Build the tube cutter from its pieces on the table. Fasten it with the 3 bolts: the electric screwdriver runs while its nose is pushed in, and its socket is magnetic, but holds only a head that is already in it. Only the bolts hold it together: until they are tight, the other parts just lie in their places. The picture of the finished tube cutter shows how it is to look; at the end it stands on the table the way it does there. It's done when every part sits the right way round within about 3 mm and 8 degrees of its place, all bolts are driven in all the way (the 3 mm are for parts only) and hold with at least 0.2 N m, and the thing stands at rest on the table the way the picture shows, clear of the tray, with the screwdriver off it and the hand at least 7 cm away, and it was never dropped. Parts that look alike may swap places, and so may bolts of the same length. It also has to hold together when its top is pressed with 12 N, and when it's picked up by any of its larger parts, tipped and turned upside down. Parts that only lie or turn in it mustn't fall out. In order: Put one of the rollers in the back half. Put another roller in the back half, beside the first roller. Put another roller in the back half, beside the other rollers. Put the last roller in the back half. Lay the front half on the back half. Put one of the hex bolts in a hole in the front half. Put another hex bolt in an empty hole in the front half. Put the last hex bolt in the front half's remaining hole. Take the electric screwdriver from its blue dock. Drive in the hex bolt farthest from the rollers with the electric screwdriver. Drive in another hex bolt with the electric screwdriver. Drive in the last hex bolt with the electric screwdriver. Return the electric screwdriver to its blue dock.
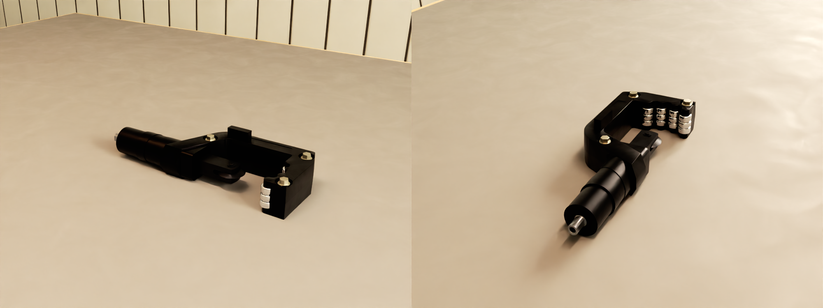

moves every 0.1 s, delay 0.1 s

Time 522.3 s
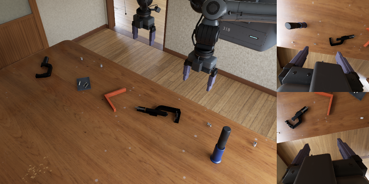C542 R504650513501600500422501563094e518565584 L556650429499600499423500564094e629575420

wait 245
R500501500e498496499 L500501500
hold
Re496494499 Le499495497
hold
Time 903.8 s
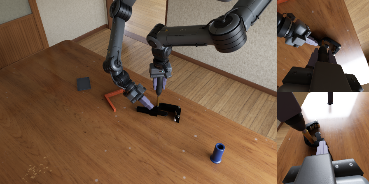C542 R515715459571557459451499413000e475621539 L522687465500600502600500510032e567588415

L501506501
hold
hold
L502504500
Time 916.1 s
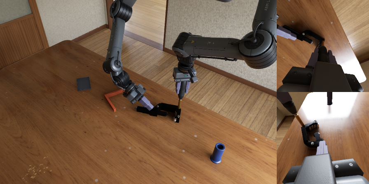C542 R515715458571557459451498413000e475621539 L550690462500600502600500510032e591596405

hold
L502505501
hold
hold
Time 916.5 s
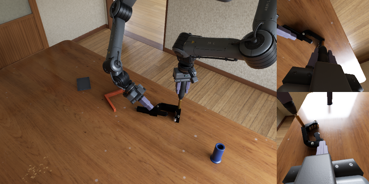C542 R515715458571557459451498413000e475621539 L550690462500600502599500511032e591596405

hold
hold
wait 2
Le521525510
hold
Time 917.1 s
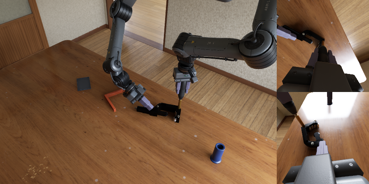C542 R515715458571557459451499413000e475621539 L550690462500600502600500510032e594600407

L502506501
hold
hold
L502505501
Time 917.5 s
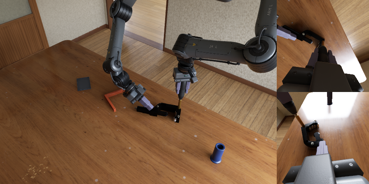C542 R515715458571557459451498413000e475621539 L550690462500600502600500510032e596602408

hold
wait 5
Le506508504
L502504501
L502497501e497495498
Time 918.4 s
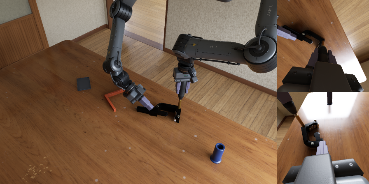C542 R515715458571557459451498413000e475621539 L550690462500600502600500510032e597604408

L501488499e488483492
L499482493e485473487
L496478485e485466483
L495486480e490465484
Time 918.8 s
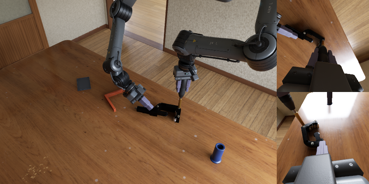C542 R515715458571557459451498413000e475621539 L549684460499600501599500510032e592593403

L495496477e494469486
L496500481
L497500488
L499500495
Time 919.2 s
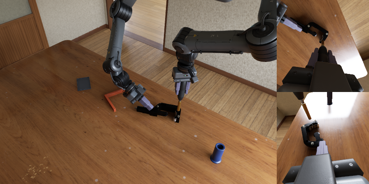C542 R515715458571557459451498413000e475621539 L547682451500600502600500510032e591585398

hold
hold
hold
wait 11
L502502499
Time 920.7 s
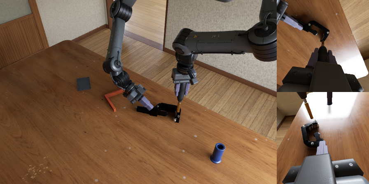C542 R515715458571557459451498413000e475621539 L546682450500600502600500510032e591585398

L504505494
L505507493
L504508496
L502507498
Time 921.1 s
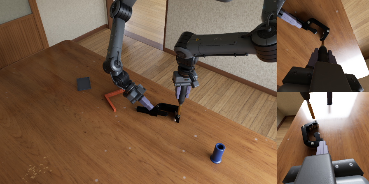C542 R515715458571557459451498413000e475621539 L548685447500600502600500510032e594585398

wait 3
L502500502
hold
hold
L501502502
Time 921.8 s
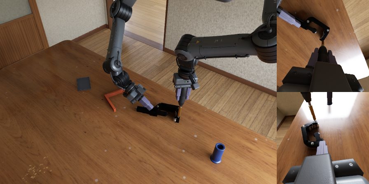C542 R515715458571557459451498413000e475621539 L548686446500600502600500510032e594586398

L501504502
L501505502
L502506502
hold
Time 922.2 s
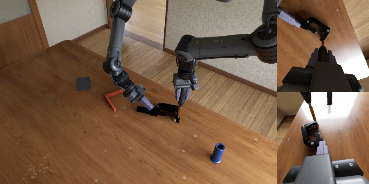C542 R515715458571557459451498413000e475621539 L547687446499600502600500510032e594587398

L502501501
L502503501
L502504501
hold
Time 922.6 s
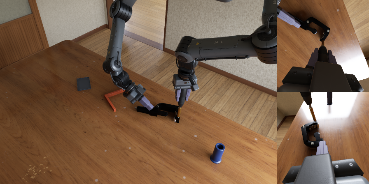C542 R515715458571557459451498413000e475621539 L547688447499600502600501510032e595587398

L502503501
L502504501
hold
L502504501
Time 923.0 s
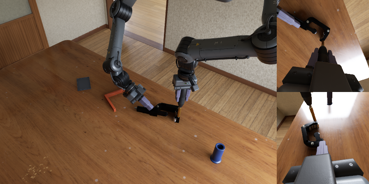C542 R515715458571557459451498413000e475621539 L547688447499600502600501510032e595587398

hold
hold
hold
hold
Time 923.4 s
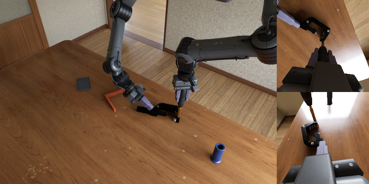C542 R515715458571557459451498413000e475621539 L547689446499600502600501510032e595587398

hold
Le516523507
hold
L503504501
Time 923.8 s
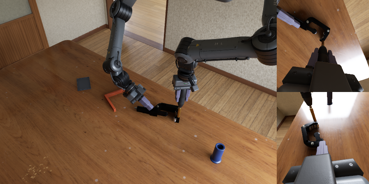C542 R515715458571557459451498413000e475621539 L547689447500600502599500510032e599593400

L502504501
hold
L503504501
L503504501
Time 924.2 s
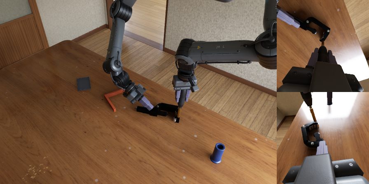C542 R515715458571557459451498413000e475621539 L547689447499600502599501510032e599593400

L503504501
L503505502
hold
hold
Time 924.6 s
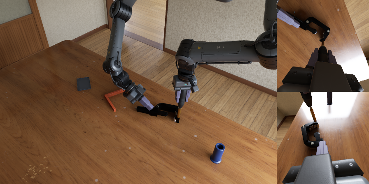C542 R515715458571557459451498413000e475621539 L548690447499600502599501510032e599593400

L503504501
hold
L503505501
hold
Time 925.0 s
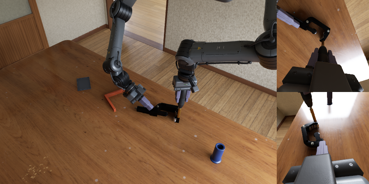C542 R515715458571557459451498413000e475621539 L548690446499600502600501510032e599593400

hold
hold
L503505502
hold
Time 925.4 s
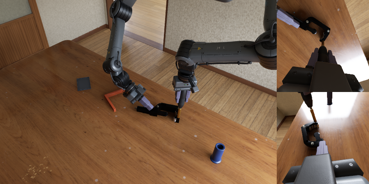C542 R515715458571557459451498413000e475621539 L548690447499600502599501510032e599593400

hold
hold
hold
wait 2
Le517524512
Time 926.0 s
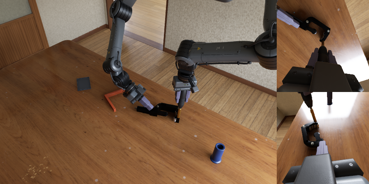C542 R515715458571557459451499413000e475621539 L547690447499600502599501510032e599593400

hold
hold
hold
L503505501
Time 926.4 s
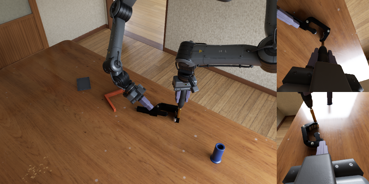C542 R515715458571557459451499413000e475621539 L547690447499600502599501510032e604599403

hold
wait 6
Le505508505
L503504501
L503499501e498497498
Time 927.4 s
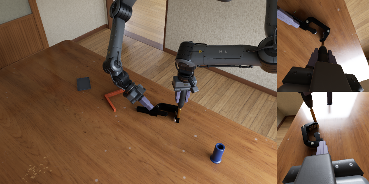C542 R515715458571557459451498413000e475621538 L547690447499600502600501510032e605601404

L503492502e491488493
L503486502e489482491
L502480502e487479490
L501481501e489481492
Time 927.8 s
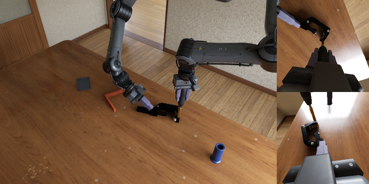C542 R515715458571557459451498413000e475621539 L548686447499600501599501510032e601594400

L501487501e492486494
L501493501
hold
hold
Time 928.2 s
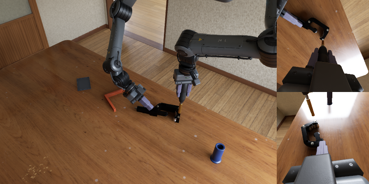C542 R515715458571557459451498413000e475621539 L548681447500600502600500510032e599590399

hold
hold
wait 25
R502509510 L504499498e501493497
R503500510 L508496491e505485492
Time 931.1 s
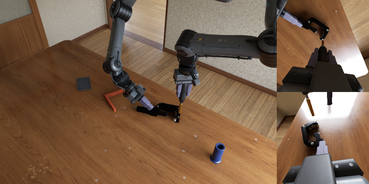C542 R515715458571557459451498413000e475621539 L548681446500600502600500510032e599589398

R496488509504500502524 L514493482e514480488
R483475502502500502500 L519490475
R468475497505500509500 L520487467
R458486499512501518500 L522486465
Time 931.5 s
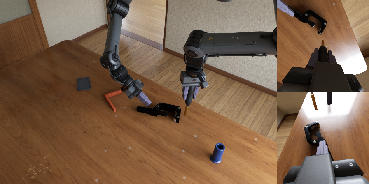C542 R507707460566565462450500413000e468617546 L556677435500600502600500510032e610581393

R452495499514502522500 L524487465
R447499499514502522500 L525489464
R446501501513501520500 L525492463
R445501502513501519500 L525496461e537484500
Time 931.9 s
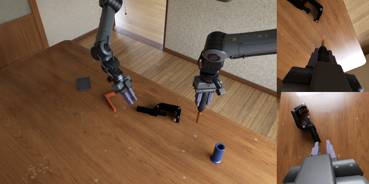C542 R485706460540588477448501415024e461609542 L567672420500600502600500510032e628574390

R446500502513502520500 L525498461
R447498501512501520500 L525499461
R451498501512501518500 L523500465
R456499501511501516500 L519500470
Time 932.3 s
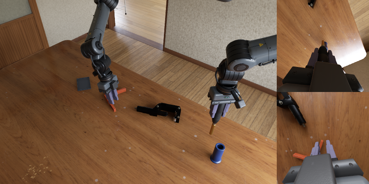C542 R462705461513599493445501416024e458604532 L578672403500600502600500510032e642568392

R465499500508501513500 L515500477
R476499500506501509500 L511501484
R486500501504500506500 L506500491
R494500500
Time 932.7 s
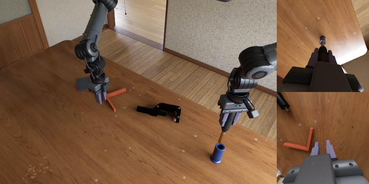C542 R450704461498600503444501417024e459601525 L583672395500600502600500510032e647567393

L500500499
L500500500
hold
hold
hold
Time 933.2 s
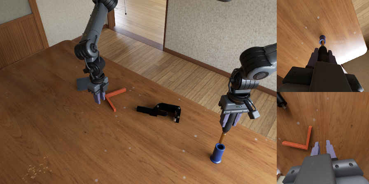C542 R450704461497600503445501417024e459601524 L583672395500600502600500510032e647567393

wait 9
L500505496
L501512492
L501518493
L500522496e491507499
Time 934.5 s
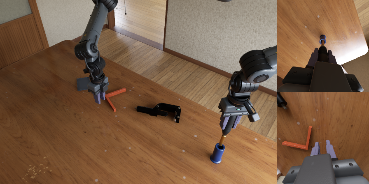C542 R450704461497600503445501417024e459601524 L583676393500600502600500510032e646569393

L499524498
L499524499
L500523500
L500523500
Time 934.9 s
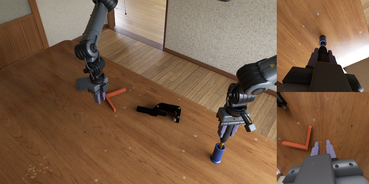C542 R450704461497600503445501417024e459601524 L582687393500600502600500510032e642574393

L500519500
L501514500
L500510499
L500508499
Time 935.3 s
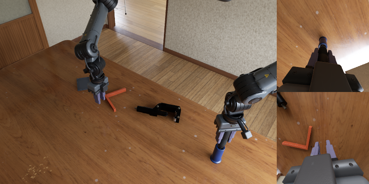C542 R450704461497600503445501417024e459601524 L583695393500600502600500510032e639577394

L500504500
hold
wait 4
L501501499499500500520
hold
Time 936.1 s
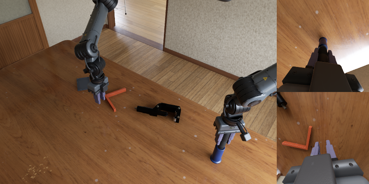C542 R450704461497600503445501417024e459601524 L582696393499600502600500510032e639578394

hold
hold
hold
hold
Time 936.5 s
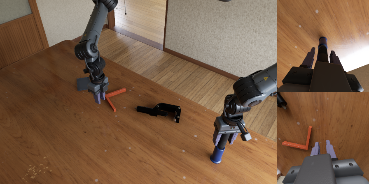C542 R450704461497600503445501417024e459601524 L583696392499600501600500510052e639578394

L500497501
L501490501
L501480501
L500472501
